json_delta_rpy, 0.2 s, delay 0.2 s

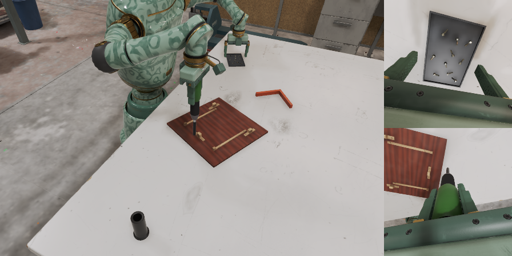R 518 -440 283, -1 0 -100, -1 -100 0, 37. L 408 350 36, -1 0 -100, 89 46 -1, 110. Base. Camera 815 -1074 792, -32 66 -68, 90 44 0

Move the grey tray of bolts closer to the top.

{"right": {"grip": 0.01}, "left": {"position": {"x": -0.2, "y": -0.9, "z": -10.3}}}
